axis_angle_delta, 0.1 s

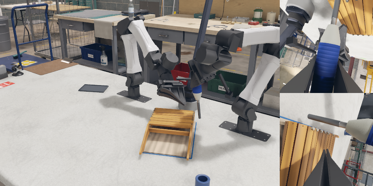R 173 77 106, 53 68 -51, 17 50 85, 3. L 160 120 194, -21 -80 -56, 98 -19 -10, 37. Camera 1151 657 618, -71 -59 -38, -64 77 -2

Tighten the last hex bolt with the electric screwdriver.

right rotation: 0.83 -0.25 -0.50 0.1
left rotation: 0.05 -0.71 -0.70 0.1; gripper: 2.7
